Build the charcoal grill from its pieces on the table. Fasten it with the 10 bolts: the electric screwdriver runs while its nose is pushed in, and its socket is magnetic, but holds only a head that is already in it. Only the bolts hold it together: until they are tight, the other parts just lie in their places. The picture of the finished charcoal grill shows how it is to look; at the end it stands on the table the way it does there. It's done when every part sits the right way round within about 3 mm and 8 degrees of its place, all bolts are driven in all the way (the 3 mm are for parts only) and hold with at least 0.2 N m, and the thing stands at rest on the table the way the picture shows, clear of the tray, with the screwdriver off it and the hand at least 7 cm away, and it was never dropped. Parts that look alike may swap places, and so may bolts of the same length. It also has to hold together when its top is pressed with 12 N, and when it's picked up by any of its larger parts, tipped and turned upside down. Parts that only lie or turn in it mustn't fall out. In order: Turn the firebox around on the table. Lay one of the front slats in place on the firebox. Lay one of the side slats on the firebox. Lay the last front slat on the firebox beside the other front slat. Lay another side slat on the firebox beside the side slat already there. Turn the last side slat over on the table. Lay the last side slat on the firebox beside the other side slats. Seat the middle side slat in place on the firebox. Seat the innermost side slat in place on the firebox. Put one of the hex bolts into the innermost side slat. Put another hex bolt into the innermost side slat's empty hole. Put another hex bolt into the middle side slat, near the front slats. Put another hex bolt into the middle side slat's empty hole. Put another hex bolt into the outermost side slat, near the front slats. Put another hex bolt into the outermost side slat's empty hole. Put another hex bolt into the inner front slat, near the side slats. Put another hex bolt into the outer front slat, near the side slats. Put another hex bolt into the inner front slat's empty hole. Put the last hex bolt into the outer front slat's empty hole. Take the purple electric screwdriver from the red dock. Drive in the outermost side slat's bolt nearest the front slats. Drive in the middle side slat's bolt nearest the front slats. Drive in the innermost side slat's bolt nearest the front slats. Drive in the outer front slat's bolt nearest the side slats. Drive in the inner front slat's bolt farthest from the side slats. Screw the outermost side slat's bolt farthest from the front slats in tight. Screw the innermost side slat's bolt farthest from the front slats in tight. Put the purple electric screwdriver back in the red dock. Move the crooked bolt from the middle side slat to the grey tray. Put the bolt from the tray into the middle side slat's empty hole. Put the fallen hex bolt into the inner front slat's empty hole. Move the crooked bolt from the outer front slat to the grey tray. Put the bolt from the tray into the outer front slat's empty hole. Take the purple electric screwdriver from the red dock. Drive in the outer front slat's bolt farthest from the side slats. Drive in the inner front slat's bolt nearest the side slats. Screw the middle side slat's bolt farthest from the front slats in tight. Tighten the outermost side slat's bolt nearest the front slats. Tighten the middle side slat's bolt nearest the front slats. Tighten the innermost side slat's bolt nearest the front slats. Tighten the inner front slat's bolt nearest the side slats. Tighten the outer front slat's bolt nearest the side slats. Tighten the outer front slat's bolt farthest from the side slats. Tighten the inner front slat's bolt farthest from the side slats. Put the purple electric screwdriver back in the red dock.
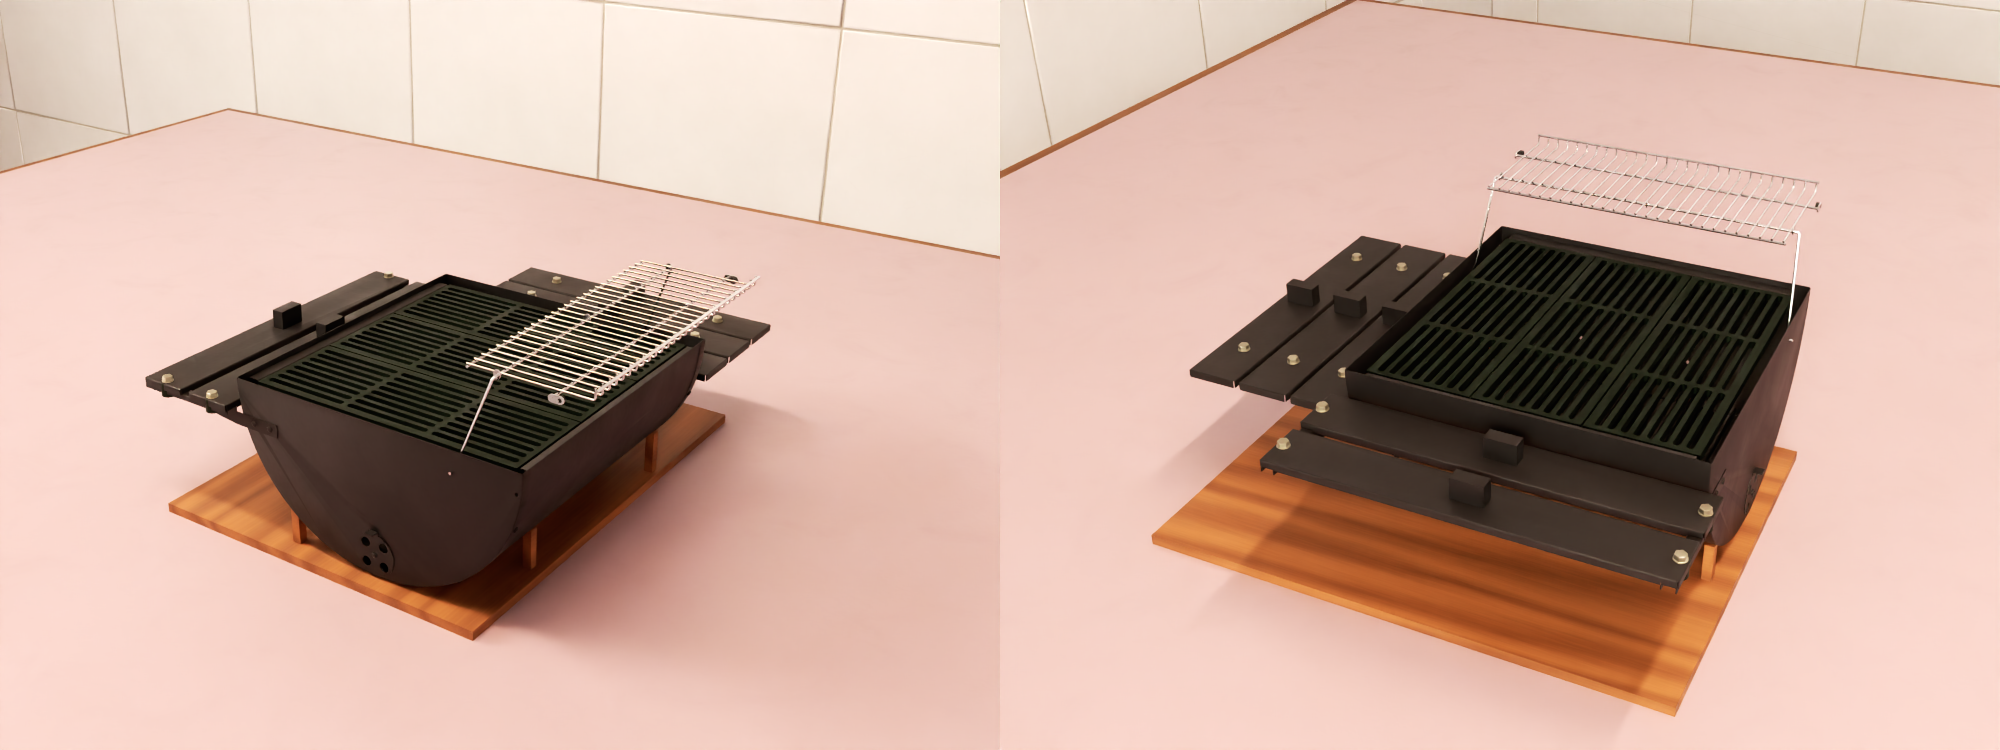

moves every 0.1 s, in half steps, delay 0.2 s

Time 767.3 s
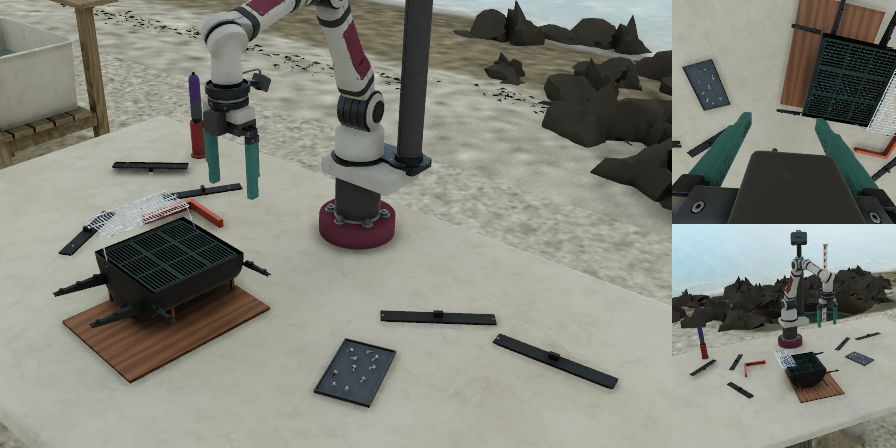C529 R461642530501600499423501564080

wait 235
R497488500
R494476501500502500500
R473492498500510500500
R449520496500518500500
R433546493500524500500
R428562492500526500484
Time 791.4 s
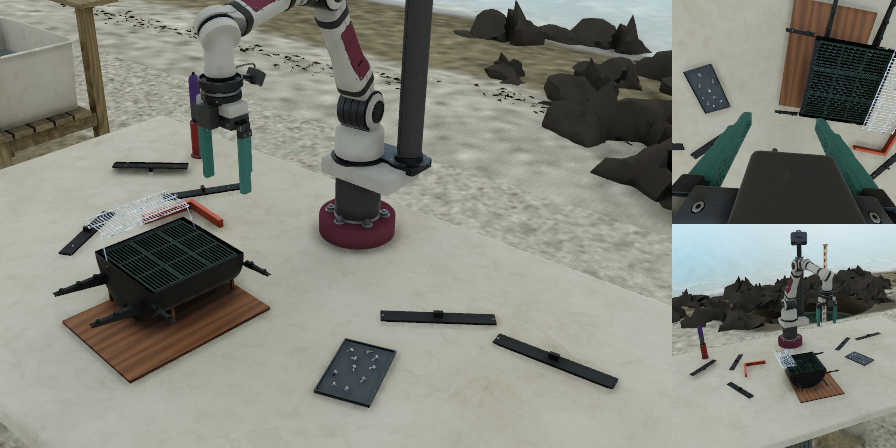C529 R456640529501600499426501567080

R427568494499524502500
R427570494499524502500
R427570494499526502500
R424570494500526503500
R424570494500524503500
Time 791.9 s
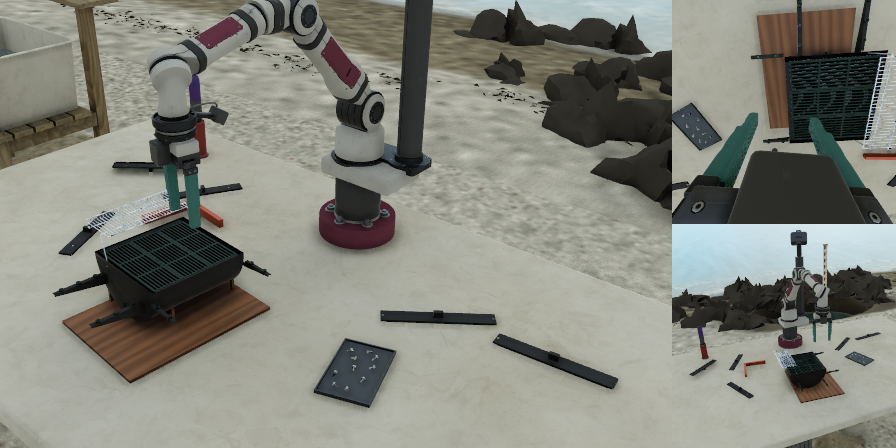C529 R436658527502600499445502584064

R427570494499524502500
R433570493497524503500
R439570496497520503500
R460558498499514502500
R481542497
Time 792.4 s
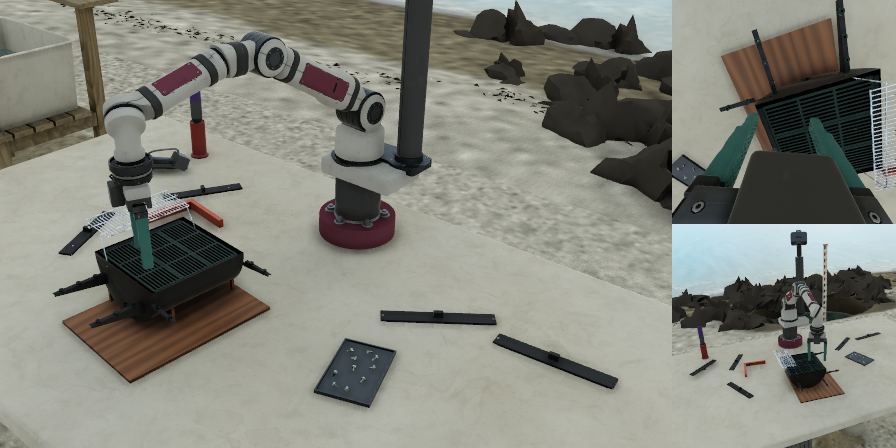C529 R418676526501600499464501593064

R494522498
hold
hold
hold
hold
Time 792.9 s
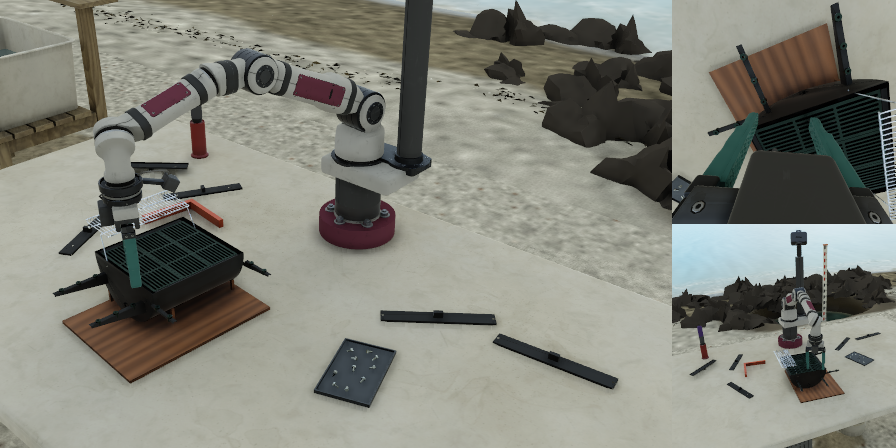C529 R415682526501600499467501594064

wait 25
R500502500
R499506502
R497510503
R497512503
R499510502
R500508500
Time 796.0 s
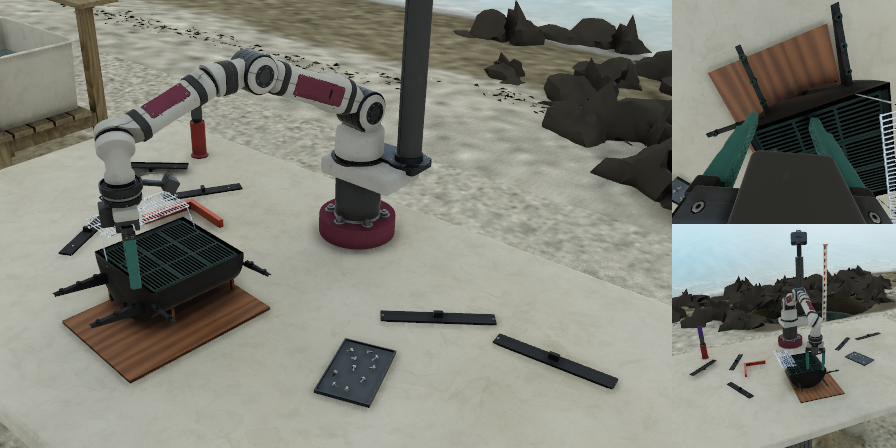C529 R415683526501600499467501594064

R500508500
R500508500
R500508500
R498506499
R500508500
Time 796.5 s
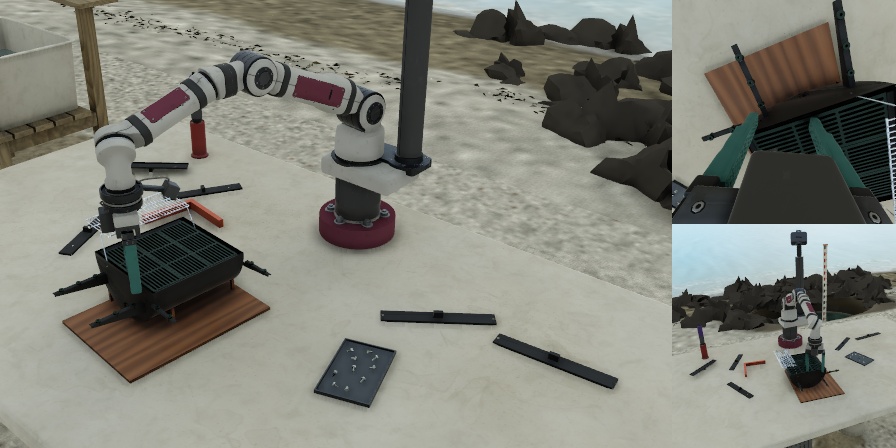C529 R415686526501600499467501594064

R500500500
hold
hold
hold
hold
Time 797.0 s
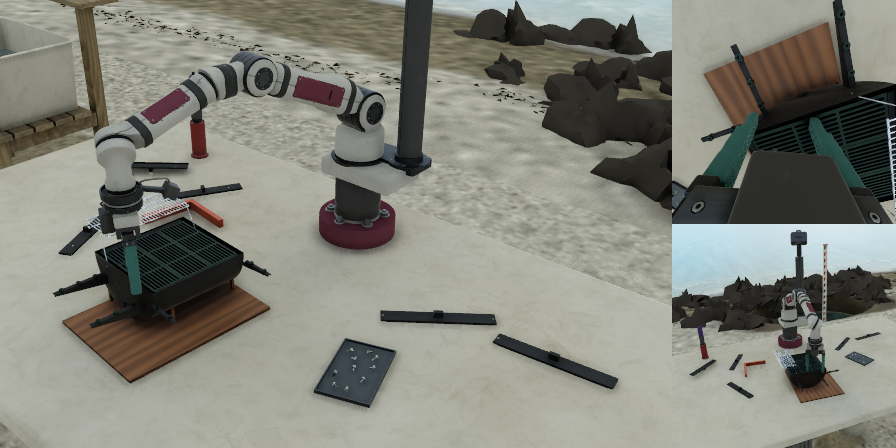C529 R415686526501600499467501594064

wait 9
R498500499500492500500
R500500500500480500500
R501500498500470500500
R503500497500464500500
R505500497500460500500
R511502496500456500500
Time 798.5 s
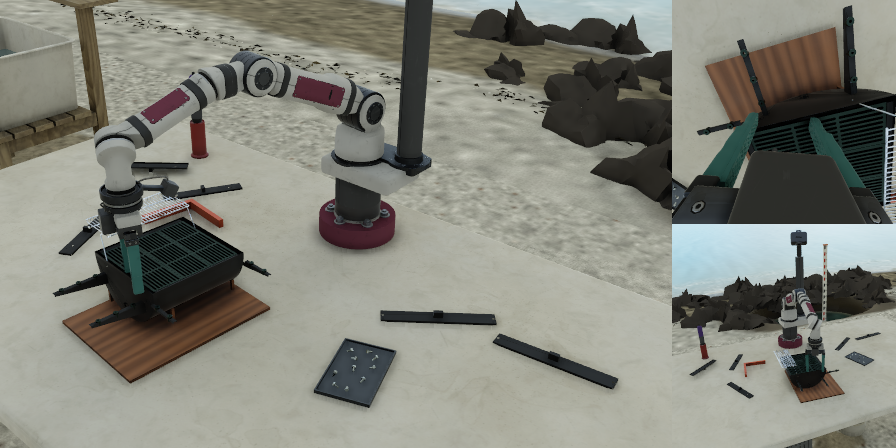C529 R415686526501600499452501588064

R515500494500450500500
R518502494500448500500
R521502497502448501500
R521502499502446501500
R521502499500444500500
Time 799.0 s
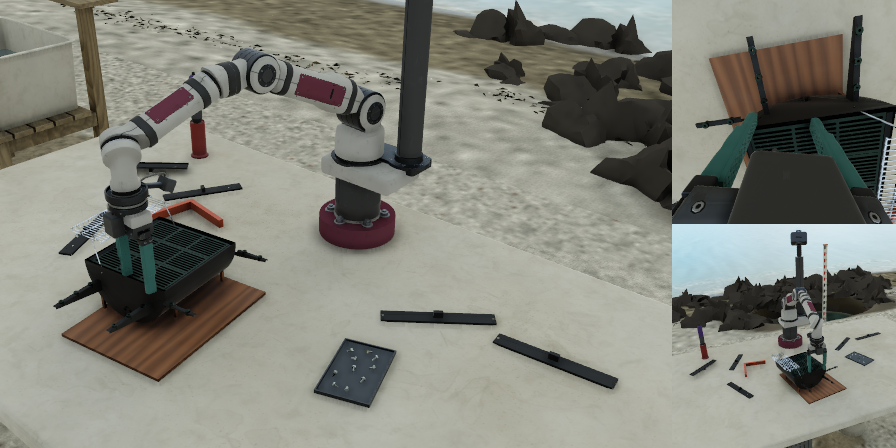C529 R419686525501600499426502567067

R523502501500442500500
R524502502503442500500
R523502504503442500507
R522500505500444500500
R525500508500442500500
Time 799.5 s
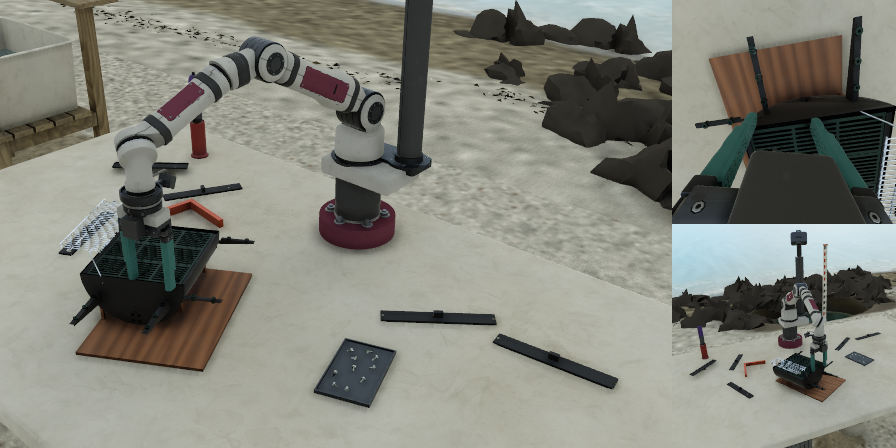C529 R424686525501600499406501533067

R524500509502442501500
R524502509501444498500
R524502512503446500500
R525502513501444498500
R523502516500442500500
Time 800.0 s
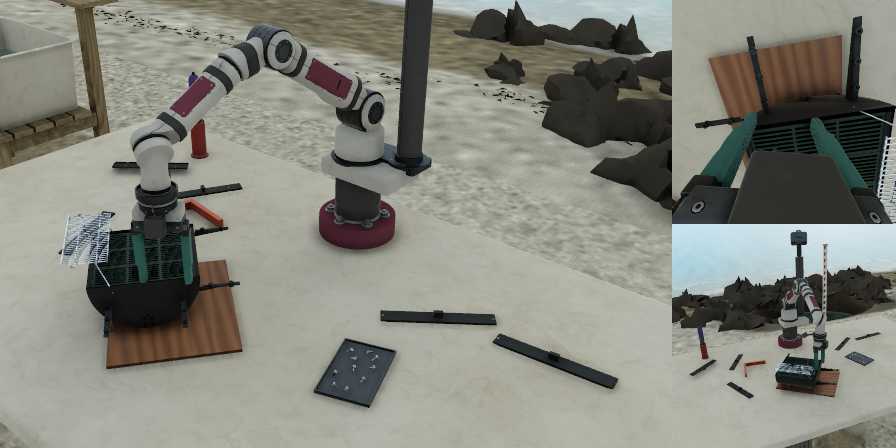C529 R430686527501600499400501495067

R522502518502442501500
R520502519503442500500
R520502519503448500500
R519502521500454500500
R518502523500452500500
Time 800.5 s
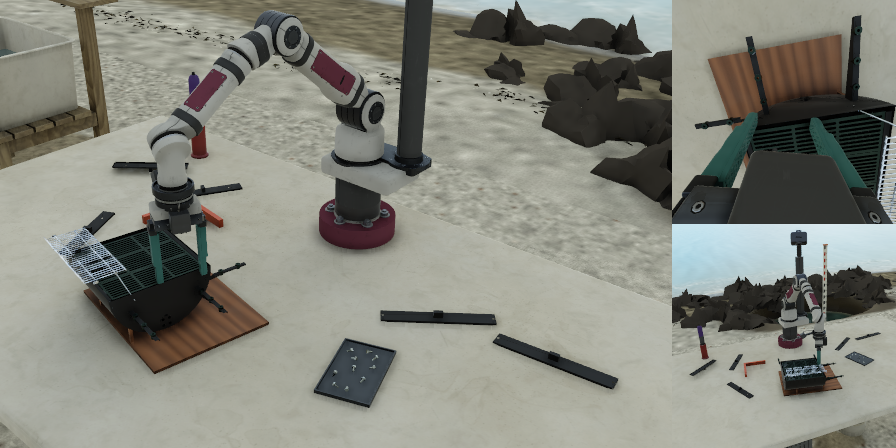C529 R436686532501600500412501452065

R516502524503448500500
R515502526502452501500
R514502527502448501500
R510502526503450500500
R509502520503458500500
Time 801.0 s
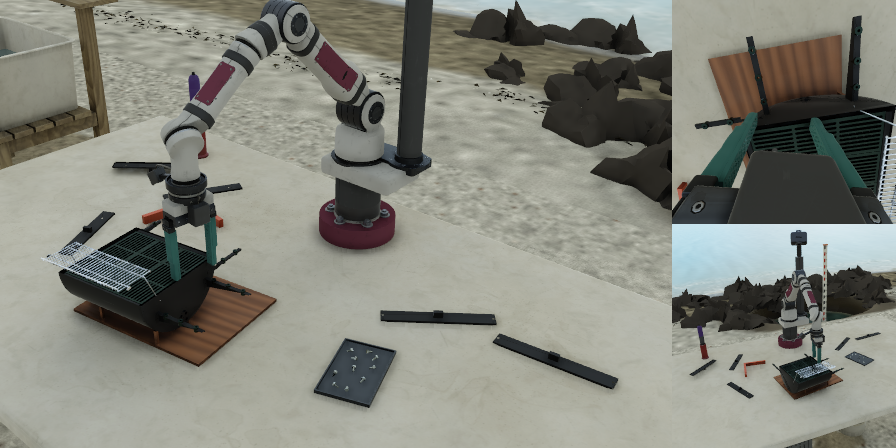C529 R441686538501600499434500425066

R506502515503466500500
R504502508
hold
R502500501500504500500
R502500501500516500500
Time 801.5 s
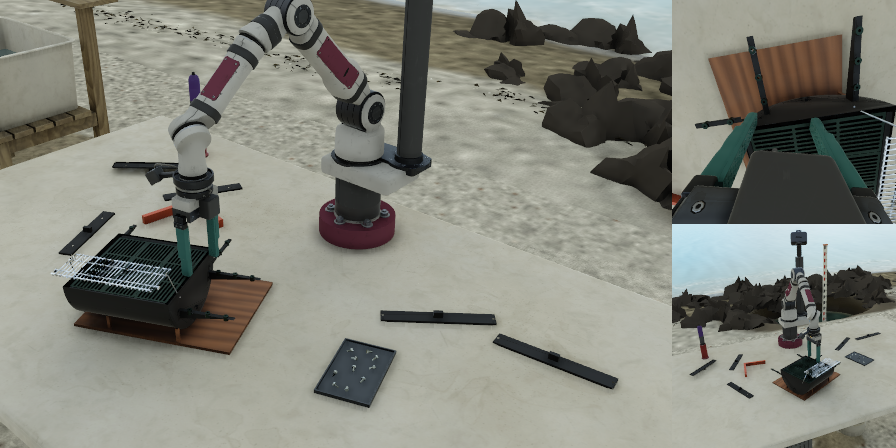C529 R442686541501600501452501412066

R500500500500514500500
hold
hold
hold
hold
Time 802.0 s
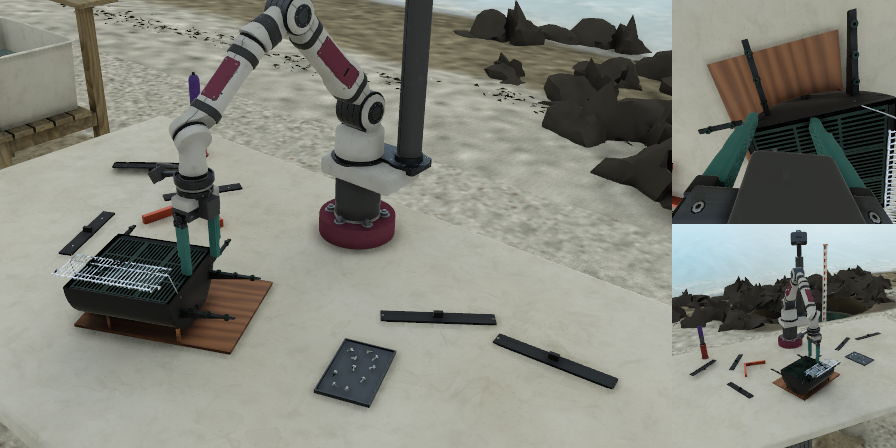C529 R442686542501600501445501416064

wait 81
R500494500
R501480498
R509470489500496500500
R528472463500488500500
R547480440500480500500
R562496429500474500500
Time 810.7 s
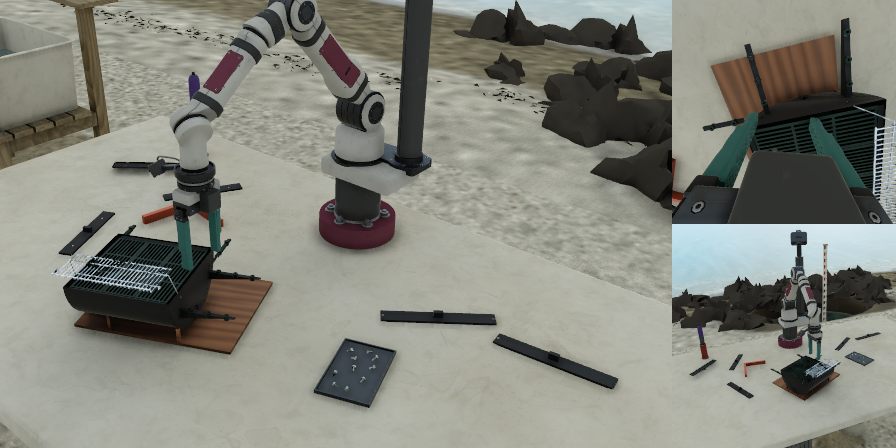C529 R444681538501600501449501414064

R569508427500470500468
R574512429500470497500
R575512432500470497500
R579512436498472499500
R584514440498472499500
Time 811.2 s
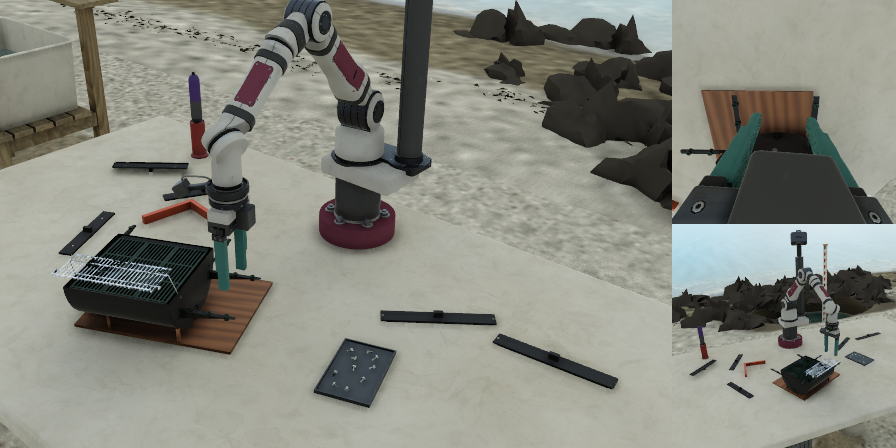C529 R462682520500600502473502404042

R586516444498472499500
R588514448497472497500
R591514453497472497500
R594514456498472499500
R597514458498472499500
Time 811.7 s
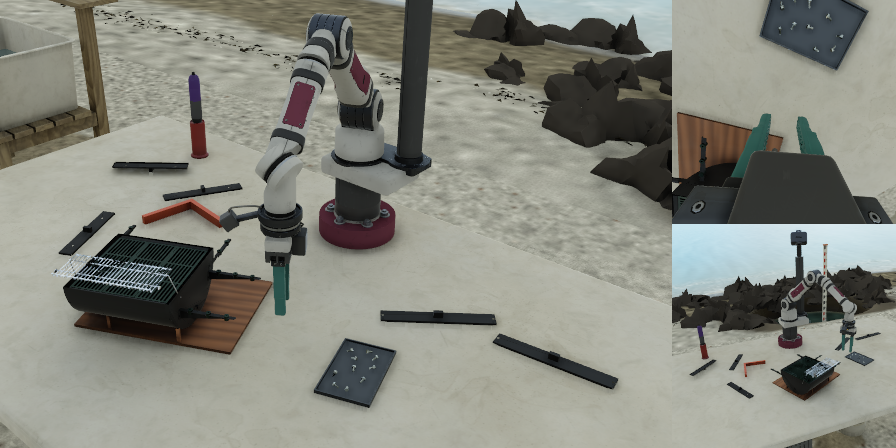C529 R485685506500600502498502400032

R598514464498472499500
R598514470498474499500
R598512472498474499500
R600512477498474499500
R602512481500472497500
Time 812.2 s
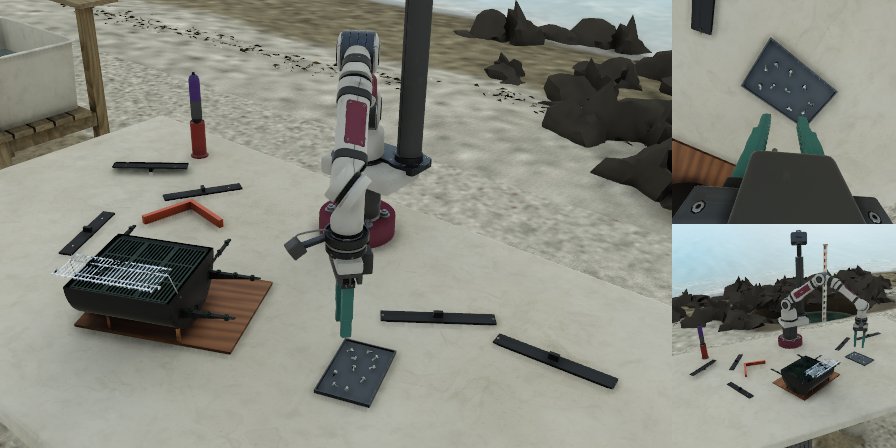C529 R511689497499600502522502403032

R602512486500474497500
R601512491497474497500
R602512496497474497500
R602514502500474497500
R604514506500474497500
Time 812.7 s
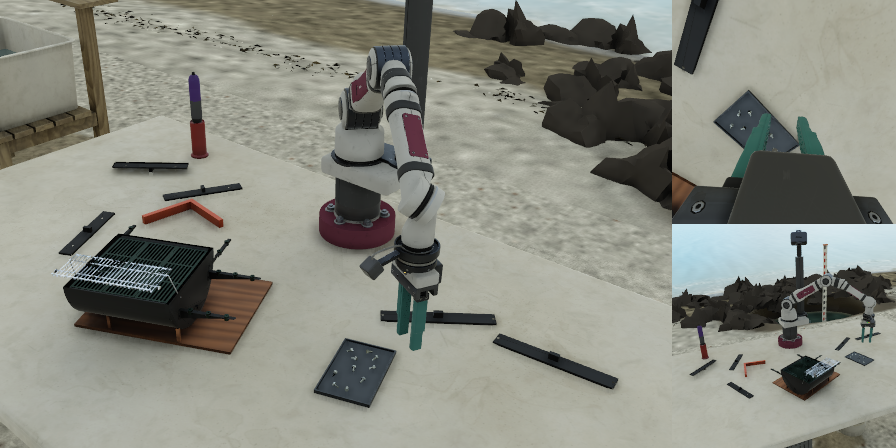C529 R537692494499600501545502411032

R603512510500474497500
R602512515500476497500
R602512518498476499500
R601512522498474499500
R600512526501474498500
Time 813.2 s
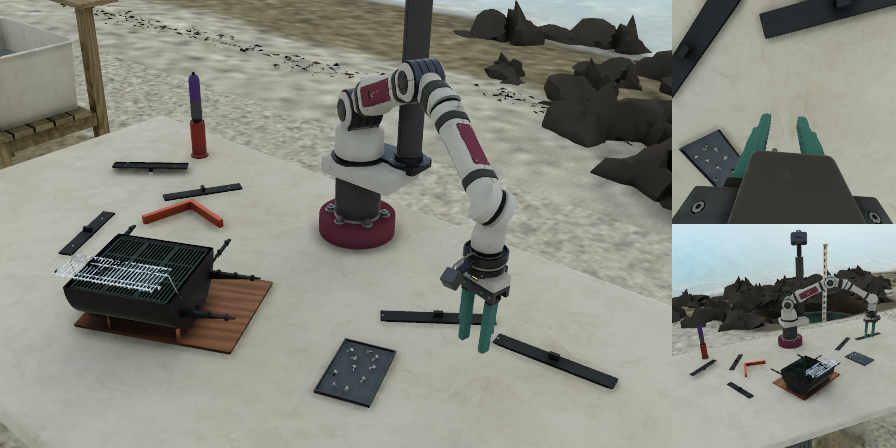C529 R564695497499600501564502423032

R598512529501476498500
R595514532500476497500
R590518536500478497500
R577520533500480497500
R547524521
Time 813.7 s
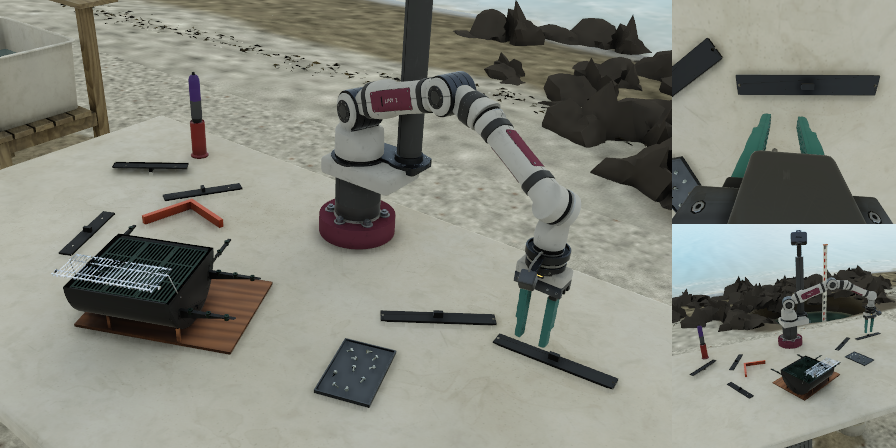C529 R587698504498600501579502438032

R522524511500494497500
hold
R503504500500500500500
hold
R500502500
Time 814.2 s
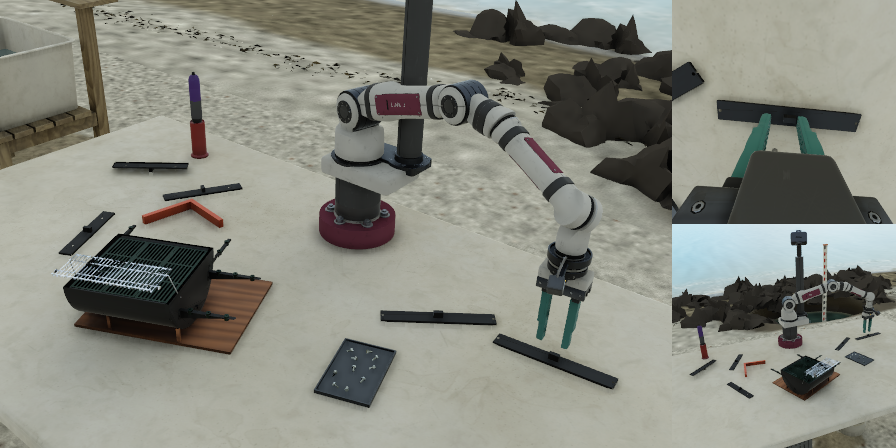C529 R596702509499600501583501445032

hold
hold
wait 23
R501508496
R503518490
R503524487
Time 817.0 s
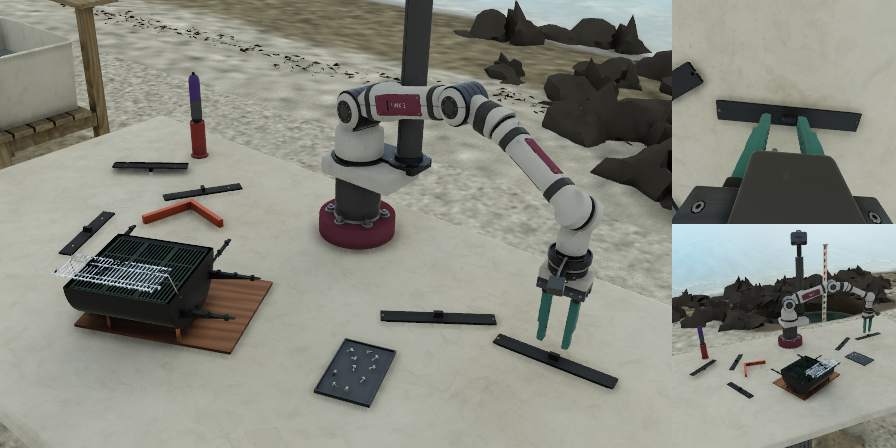C529 R596703508499600501583502444032

R505526488
R504524493
R503516497
R500508500
hold
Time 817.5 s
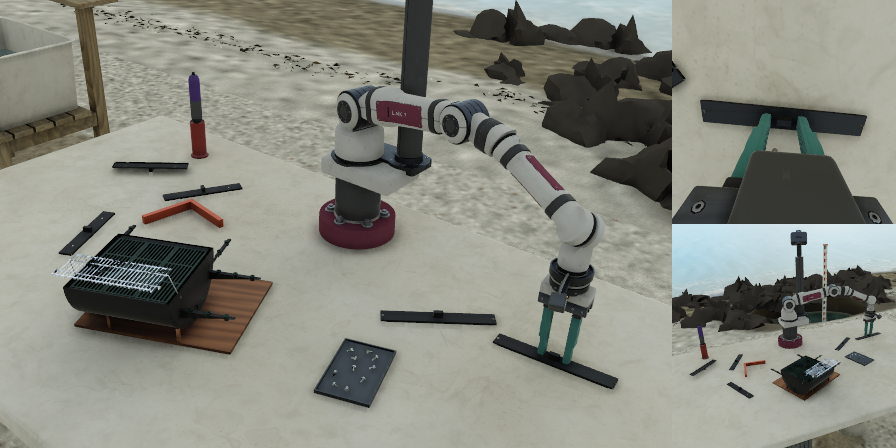C529 R597709506499600501583502444032

hold
R501500498498500499468
hold
hold
hold
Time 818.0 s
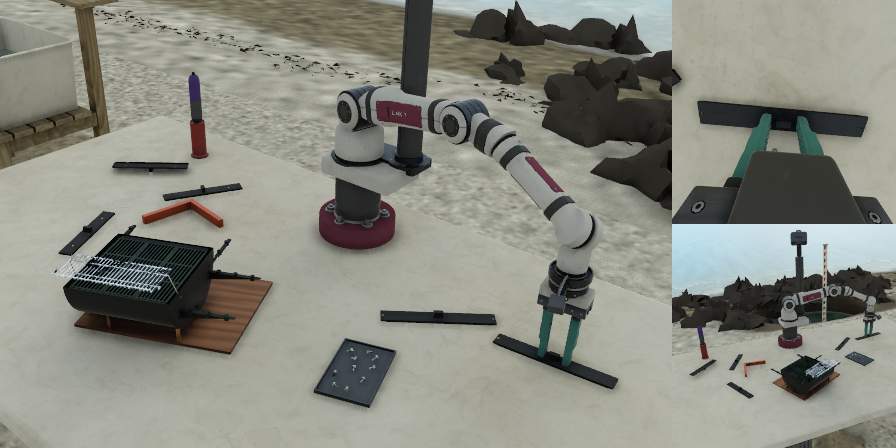C529 R597710506499600500583501444018

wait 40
R500494500
R499478502
R497458500
R493432496502502501500
R484414492502506501500
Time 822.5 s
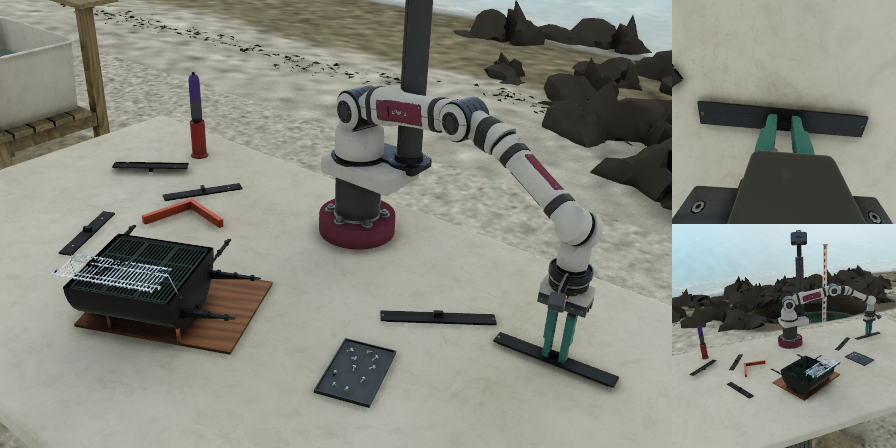C529 R597706506500600500583500444017

R463412485502514501500
R444422477502522501500
R423440470502528501500
R409458466502532501500
R402474465502536501500
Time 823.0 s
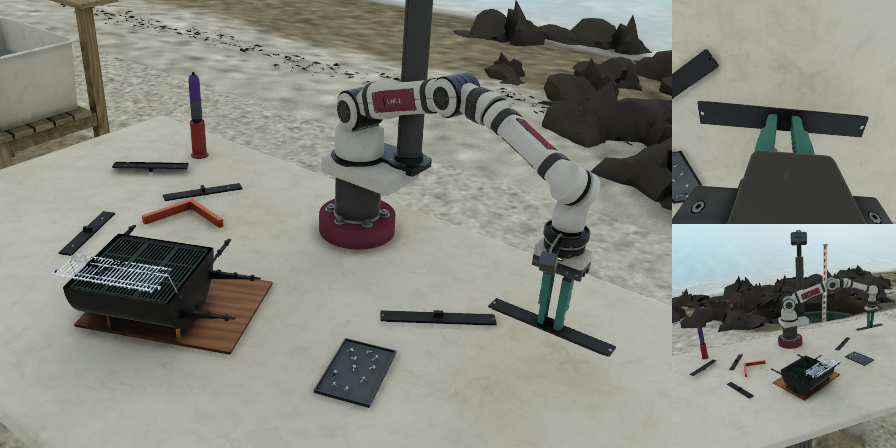C529 R590687503500600501577501437017

R398482467500536503500
R397486471499538502500
R396488478499538502500
R393486481500538503500
R392484486502538501500
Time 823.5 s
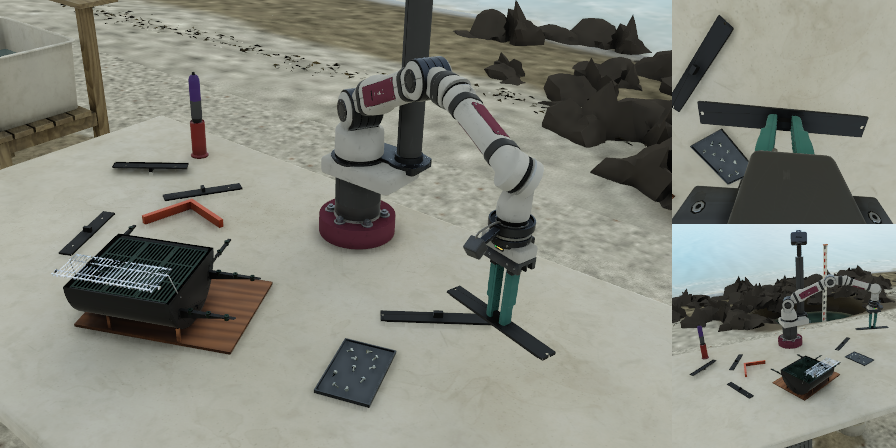C529 R562679493500600501550500414017

R393486491502538501500
R393486494500538503500
R393486500500538503500
R391484506502540501500
R390484513502540501500
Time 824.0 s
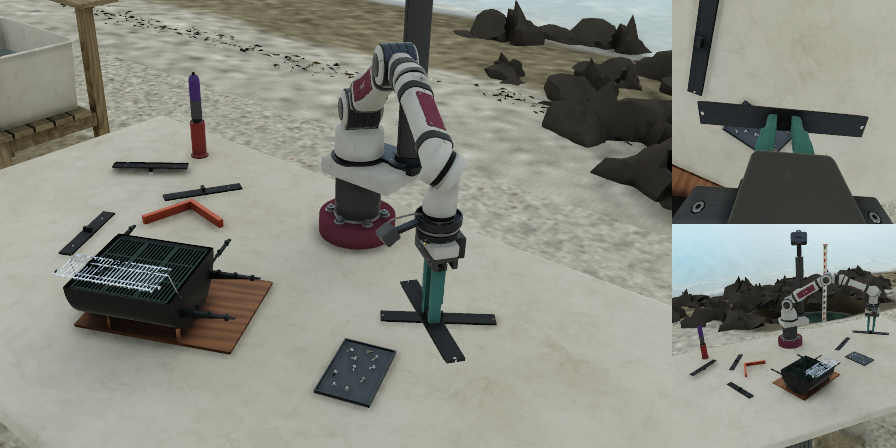C529 R534676490500600501518501402017

R392486517502540501500
R394486521500540503500
R393488525500540503500
R395486530502540501500
R395486535502540501500
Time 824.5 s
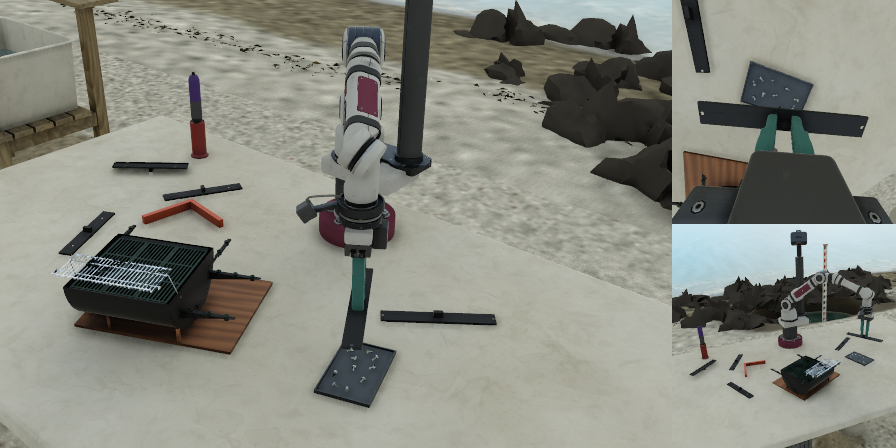C529 R506672494501600501482501402017

R399486541502542501500
R400484545502542501500
R405484549502542501500
R407484553502542501500
R409484557502542501500
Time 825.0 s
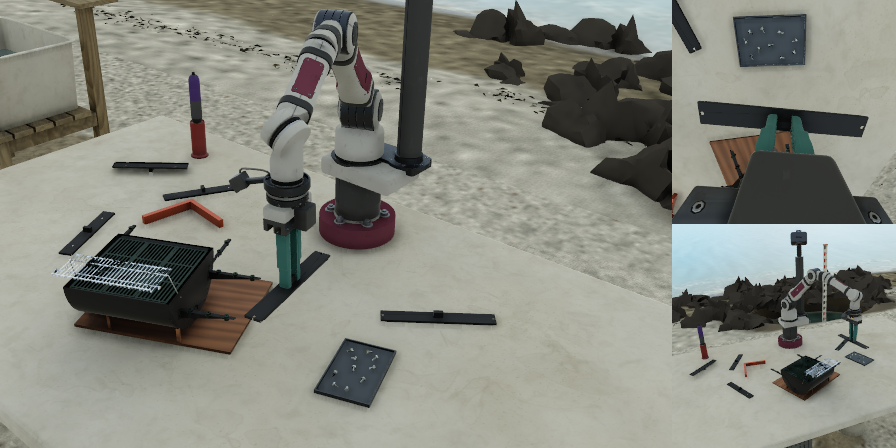C529 R479668504502600500447501415017

R409484562502542501500
R414486566502542501500
R417486569503544503500
R421484573503544503500
R423484577502544501500
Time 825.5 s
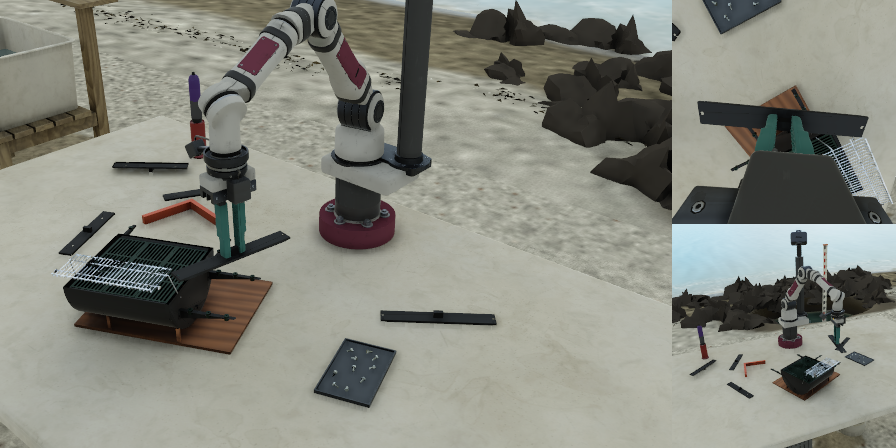C529 R456663520502600500419501442017

R429484582502544501500
R434482586502544501500
R439484589502546501500
R443490593503546500500
R449502596503546500500
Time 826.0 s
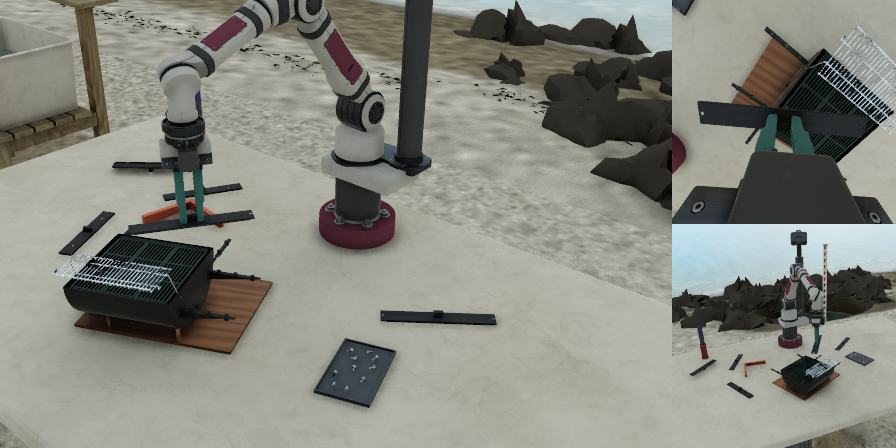C529 R437659541501600499402501478017

R455518595503546500500
R462538580502538501500
R471558557503528503500
R481570536503520503500
R487574518502512501500
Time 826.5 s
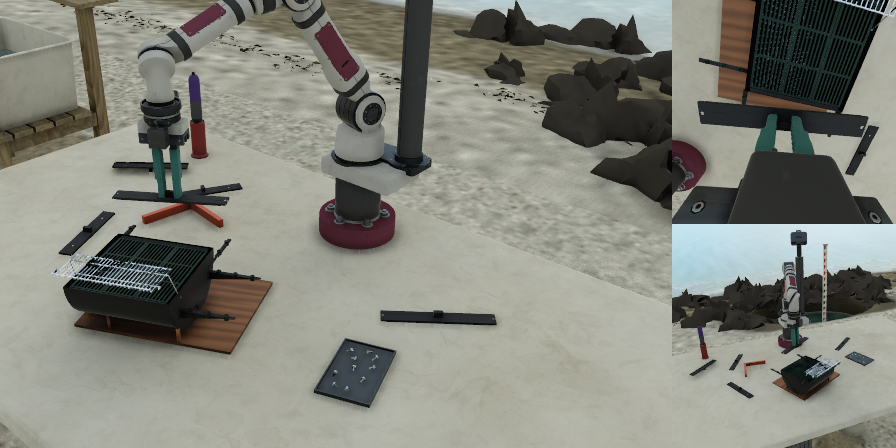C529 R425664563501600499401502516017

R492576506500506500500
R497570500
R498554499
R500538497
R498518499
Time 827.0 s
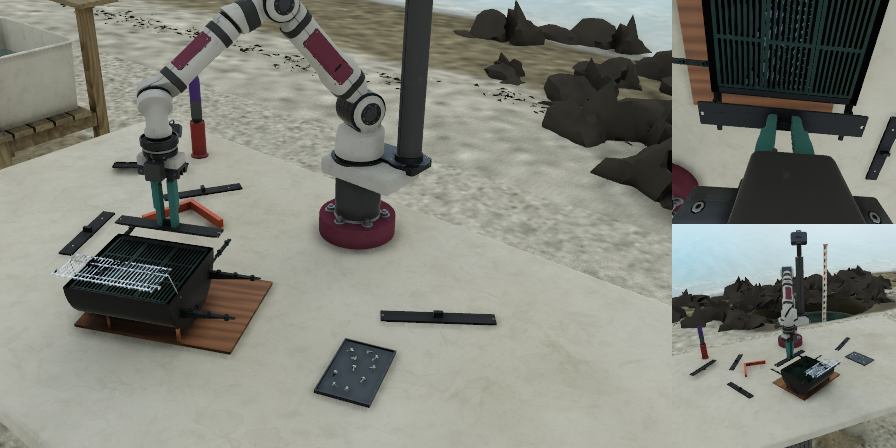C529 R423681567501600500403501524017

R500506500
hold
hold
hold
hold
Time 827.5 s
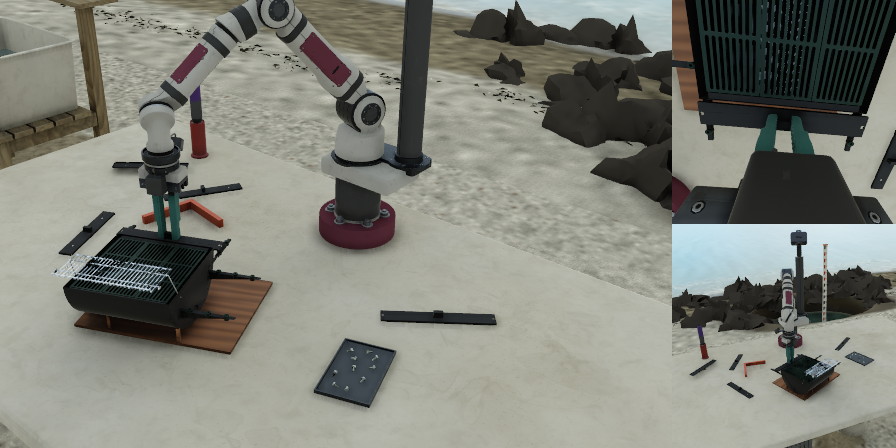C529 R423686566501600499403501524017

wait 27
R500502500
R500502497
R499502494
hold
R500502497
R500506497
R501510498
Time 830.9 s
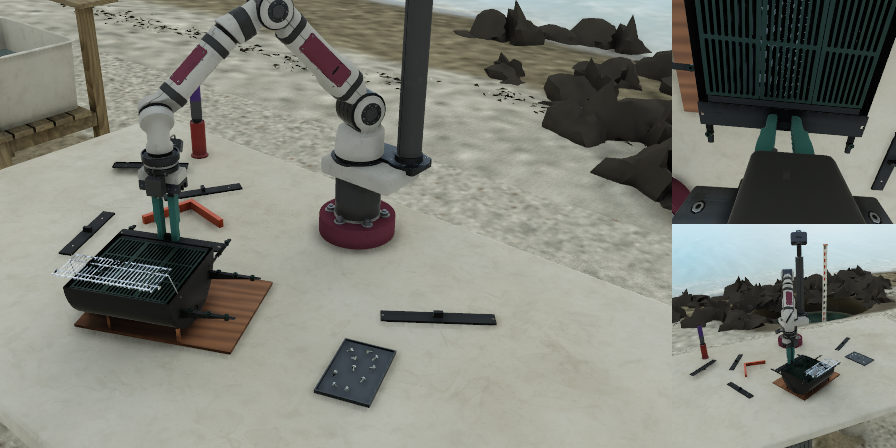C529 R423687566501600499403501524017

R500508500
R500508500
hold
hold
hold
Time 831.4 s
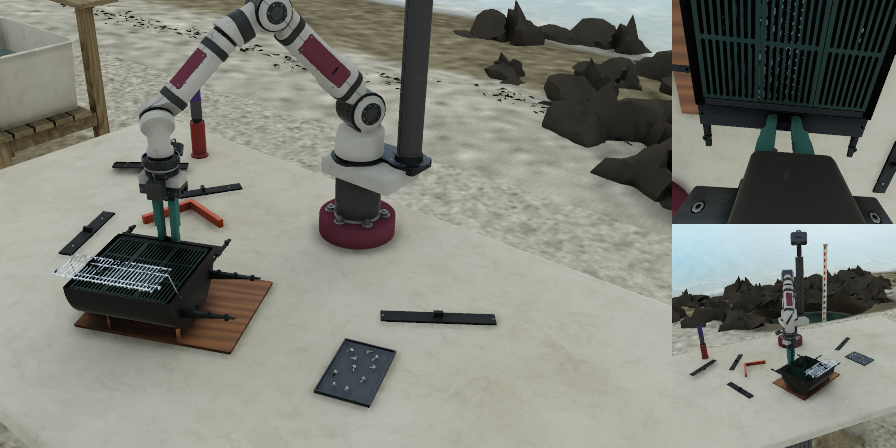C529 R423689565501600500403501524017

R497502500
hold
R500502500
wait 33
R500502500500500500514
R500502500500500500510
hold
hold
hold
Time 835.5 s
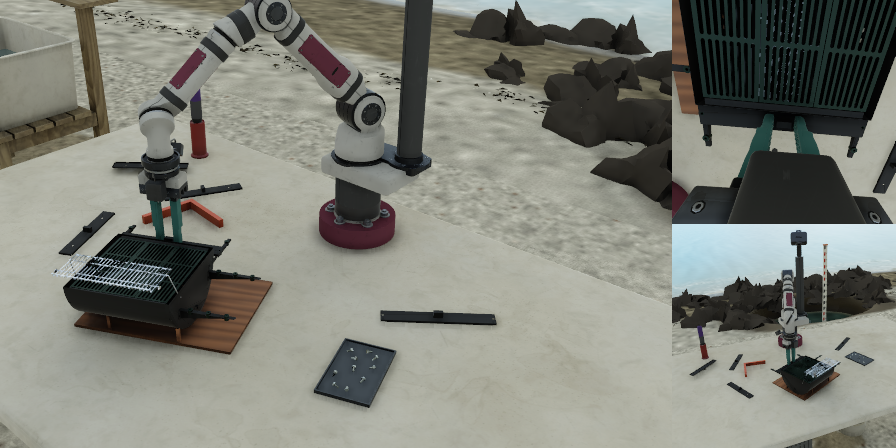C529 R423689565501600500403501524030

hold
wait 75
R500496500
R500480503500502500500
R500468516500512500500
R500472550500536500500
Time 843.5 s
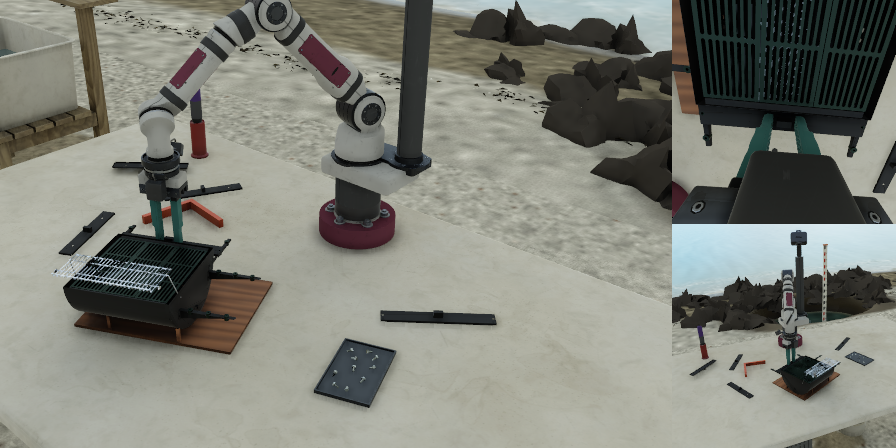C529 R423687566501600499403501525027

R499486580500558500500
R499504595500570500500
R498516602501574498495
R500520607501576498500
R500520607503576500500
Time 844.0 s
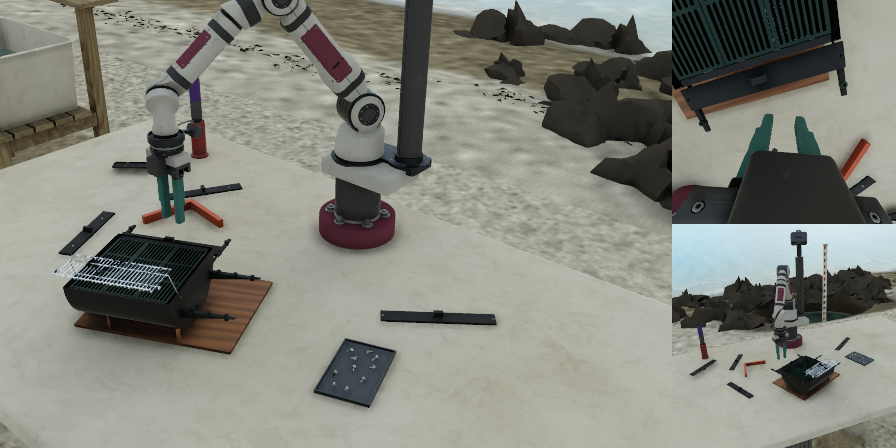C529 R422685585500600498427502568026

R501518605504576498500
R501518605503576497500
R498518605501576498500
R498518605503576500500
R498518602503576500500
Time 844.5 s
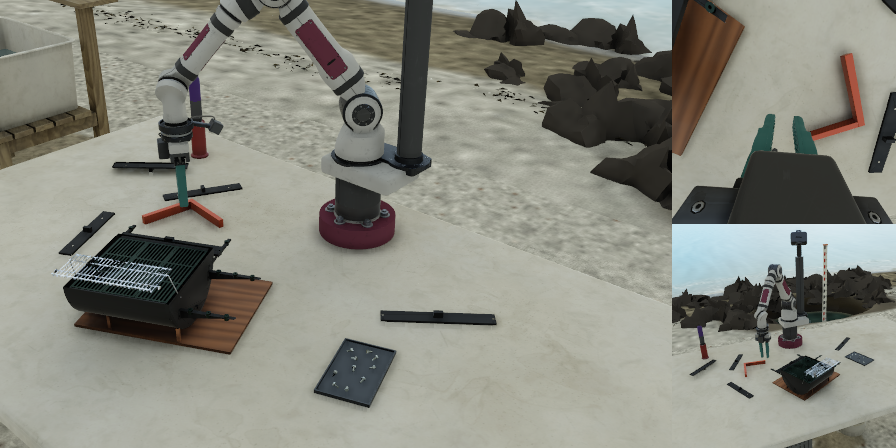C529 R422690612500600497488503599022

R497520604503576500500
R498520605503576500500
R500518607503576500500
R498518605503576500500
R500520604503574500500
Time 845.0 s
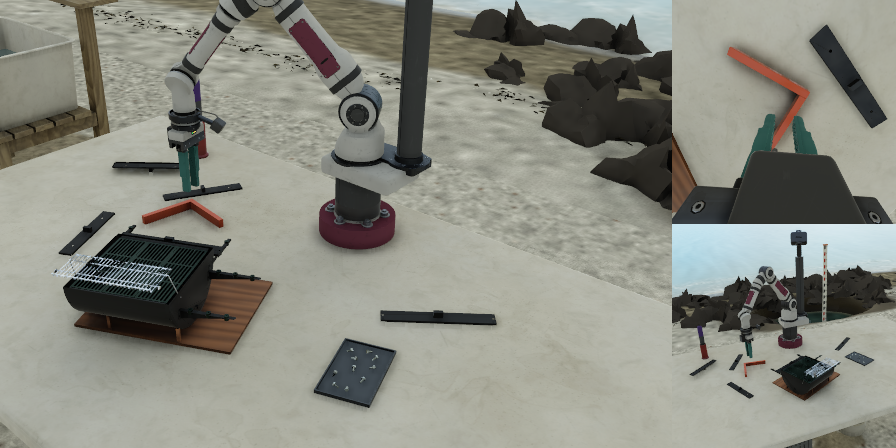C529 R421694640499600498554502584022

R498522600503572500500
R497524586503562500500
R500526557503542500500
R501526527503520500500
R501516511
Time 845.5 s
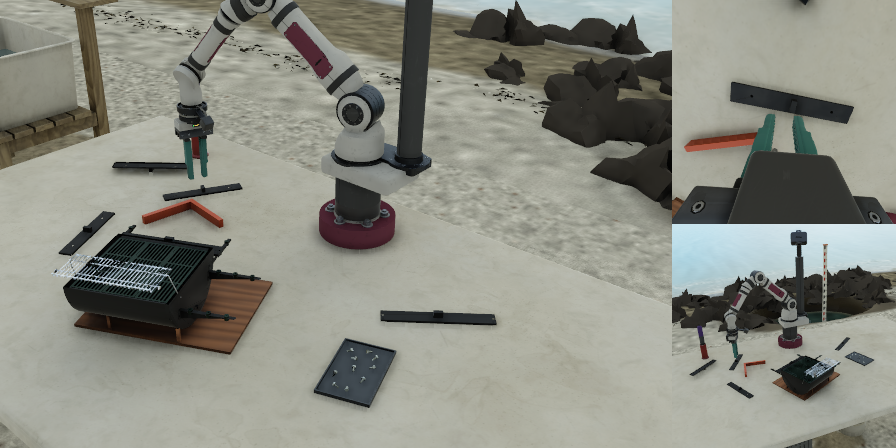C529 R420700662499600498591501541022

R500506503502502501500
R500500500
hold
hold
hold
